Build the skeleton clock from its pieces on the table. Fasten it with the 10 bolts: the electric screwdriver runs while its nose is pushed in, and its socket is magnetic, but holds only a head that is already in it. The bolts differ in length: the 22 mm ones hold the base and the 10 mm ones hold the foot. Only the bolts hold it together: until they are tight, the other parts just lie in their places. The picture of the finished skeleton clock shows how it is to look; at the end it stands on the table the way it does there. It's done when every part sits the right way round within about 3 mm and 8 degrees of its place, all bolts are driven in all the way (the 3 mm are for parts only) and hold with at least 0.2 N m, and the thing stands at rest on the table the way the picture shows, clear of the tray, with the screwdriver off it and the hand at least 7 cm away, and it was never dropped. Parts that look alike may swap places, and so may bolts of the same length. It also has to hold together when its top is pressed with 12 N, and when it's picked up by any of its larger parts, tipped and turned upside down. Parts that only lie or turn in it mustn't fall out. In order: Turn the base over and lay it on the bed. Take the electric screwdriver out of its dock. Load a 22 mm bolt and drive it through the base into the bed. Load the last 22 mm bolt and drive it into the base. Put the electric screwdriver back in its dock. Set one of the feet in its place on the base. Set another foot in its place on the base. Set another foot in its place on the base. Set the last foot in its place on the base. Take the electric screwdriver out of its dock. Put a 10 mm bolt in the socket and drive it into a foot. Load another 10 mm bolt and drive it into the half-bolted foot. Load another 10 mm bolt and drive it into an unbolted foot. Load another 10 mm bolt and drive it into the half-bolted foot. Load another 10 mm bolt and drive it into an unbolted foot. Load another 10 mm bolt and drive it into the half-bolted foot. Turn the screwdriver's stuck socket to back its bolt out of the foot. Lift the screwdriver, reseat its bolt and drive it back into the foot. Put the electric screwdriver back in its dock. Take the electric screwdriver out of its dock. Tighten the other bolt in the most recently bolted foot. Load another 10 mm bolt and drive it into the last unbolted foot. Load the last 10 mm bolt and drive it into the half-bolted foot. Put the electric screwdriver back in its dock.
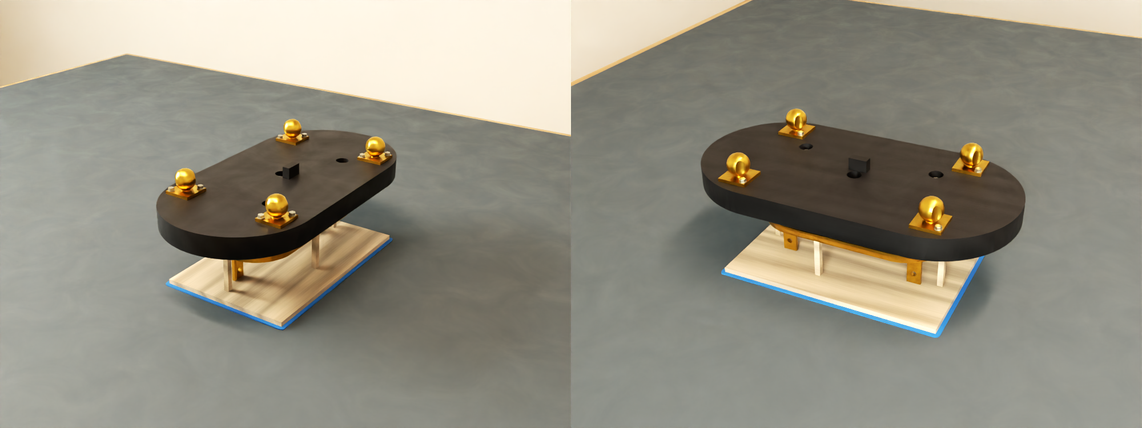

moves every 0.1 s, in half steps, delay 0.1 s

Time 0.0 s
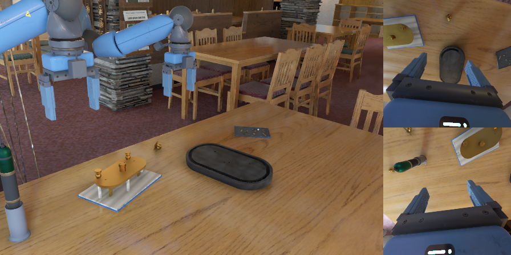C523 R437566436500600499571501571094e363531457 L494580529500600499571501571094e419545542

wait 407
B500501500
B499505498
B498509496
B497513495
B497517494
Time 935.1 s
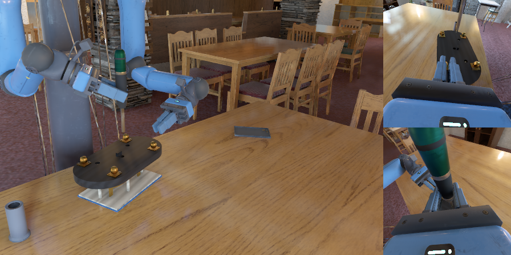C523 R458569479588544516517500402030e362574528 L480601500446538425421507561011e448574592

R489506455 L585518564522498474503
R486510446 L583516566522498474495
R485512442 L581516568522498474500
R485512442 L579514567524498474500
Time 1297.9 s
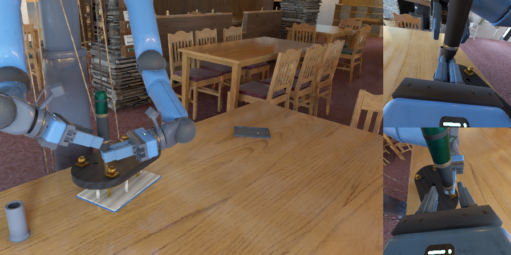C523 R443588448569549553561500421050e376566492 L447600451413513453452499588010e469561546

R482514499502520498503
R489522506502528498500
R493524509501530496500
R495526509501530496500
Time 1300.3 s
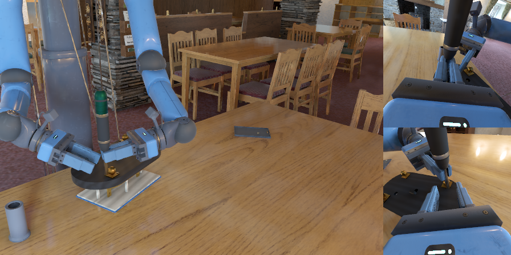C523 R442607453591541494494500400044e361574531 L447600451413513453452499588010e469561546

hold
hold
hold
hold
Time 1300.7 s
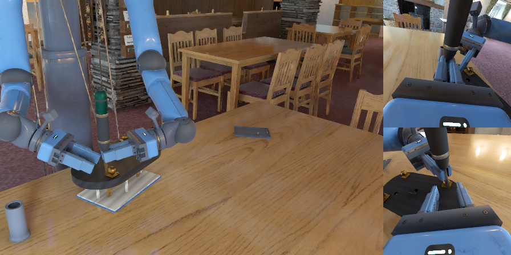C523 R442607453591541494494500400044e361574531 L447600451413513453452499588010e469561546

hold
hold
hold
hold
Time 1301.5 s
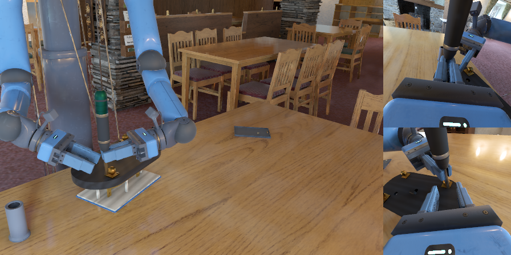C523 R442607453591541494494500400044e361574531 L447600451413513453452499588010e469561546

hold
hold
hold
hold
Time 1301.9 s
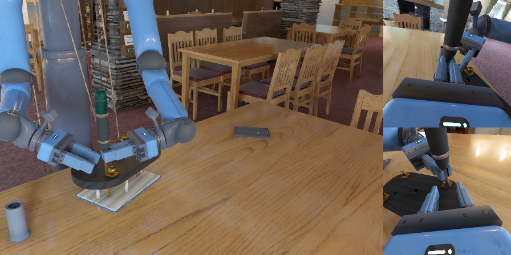C523 R442607453591541494494500400044e361574531 L447600451413513453452499588010e469561546

hold
hold
hold
hold
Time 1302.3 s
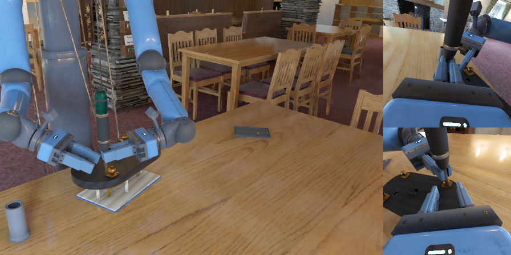C523 R442607453591541494494500400044e361574531 L447600451413513453452499588010e469561546

hold
hold
hold
hold
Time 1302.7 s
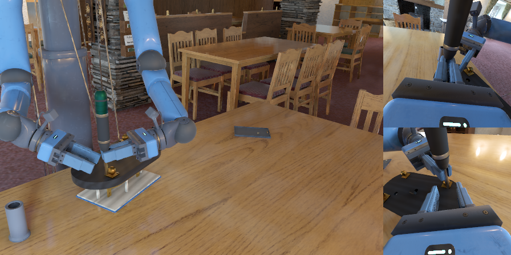C523 R442607453591541494494500400044e361574531 L447600451413513453452499588010e469561546

hold
hold
hold
hold
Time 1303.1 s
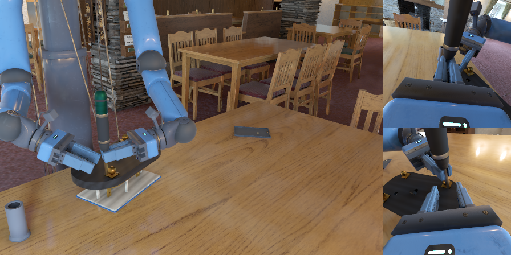C523 R442607453591541494494500400044e361574531 L447600451413513453452499588010e469561546

hold
hold
hold
hold
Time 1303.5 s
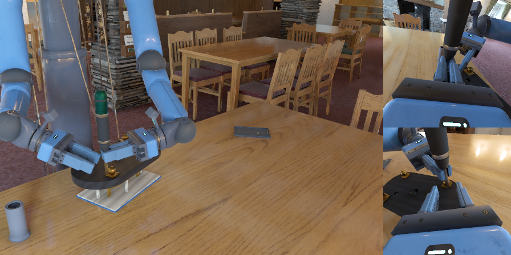C523 R442607453591541494494500400044e361574531 L447600451413513453452499588010e469561546

hold
hold
hold
hold
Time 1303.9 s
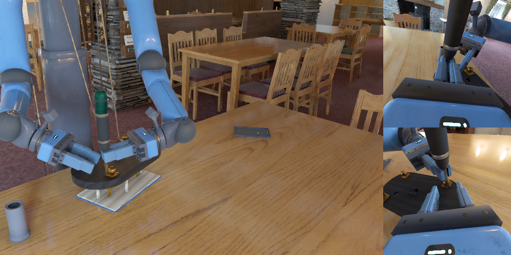C523 R442607453591541494494500400044e361574531 L447600451413513453452499588010e469561546

hold
hold
hold
hold
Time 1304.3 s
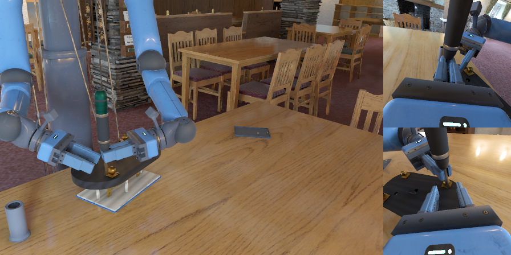C523 R442607453591541494494500400044e361574531 L447600451413513453452499588010e469561546

hold
hold
hold
hold
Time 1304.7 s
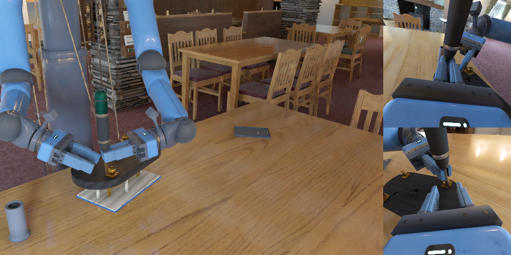C523 R442607453591541494494500400044e361574531 L447600451413513453452499588010e469561546

hold
hold
hold
hold
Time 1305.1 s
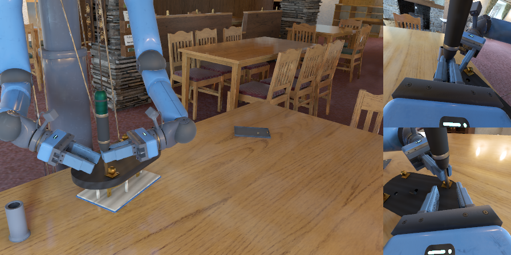C523 R442607453591541494494500400044e361574531 L447600451413513453452499588010e469561546

hold
hold
hold
hold
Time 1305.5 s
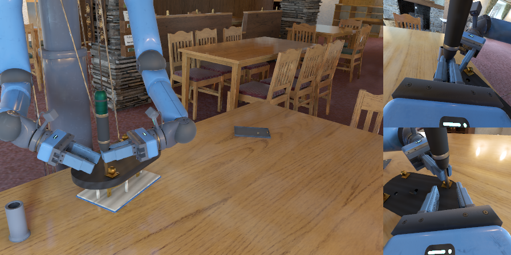C523 R442607453591541494494500400044e361574531 L447600451413513453452499588010e469561546

hold
hold
hold
hold
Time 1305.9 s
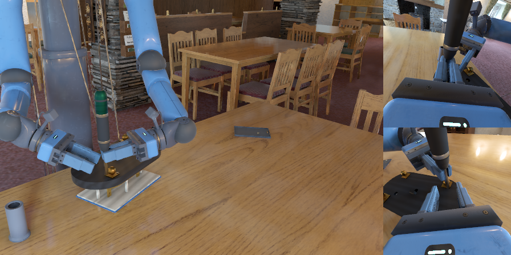C523 R442607453591541494494500400044e361574531 L447600451413513453452499588010e469561546

hold
hold
hold
hold
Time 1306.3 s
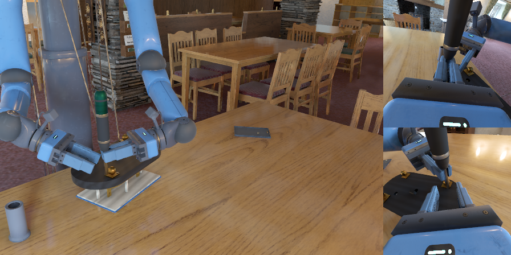C523 R442607453591541494494500400044e361574531 L447600451413513453452499588010e469561546

hold
hold
hold
hold
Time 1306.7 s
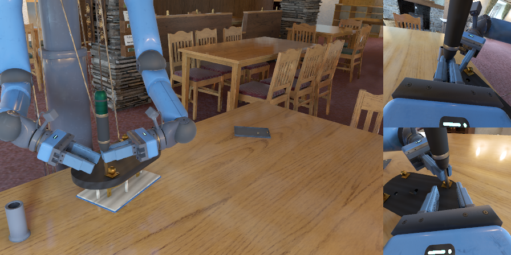C523 R442607453591541494494500400044e361574531 L447600451413513453452499588010e469561546

hold
hold
hold
hold
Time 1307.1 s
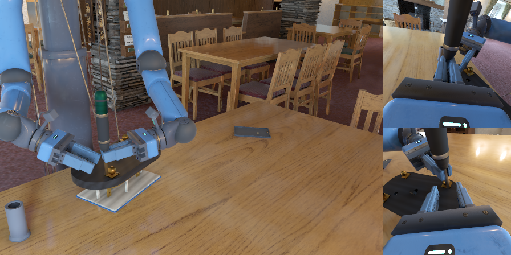C523 R442607453591541494494500400044e361574531 L447600451413513453452499588010e469561546

hold
hold
hold
hold
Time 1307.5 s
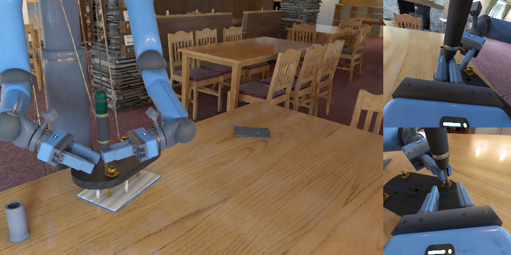C523 R442607453591541494494500400044e361574531 L447600451413513453452499588010e469561546

hold
hold
hold
hold
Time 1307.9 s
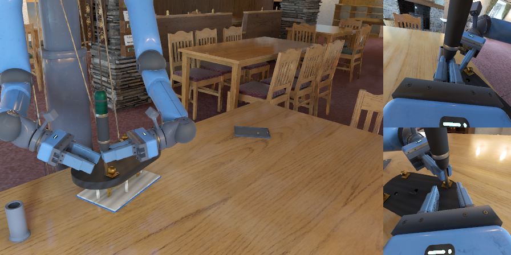C523 R442607453591541494494500400044e361574531 L447600451413513453452499588010e469561546

hold
R500500502500500500489
R506500501500502498500
R512502498499506496478
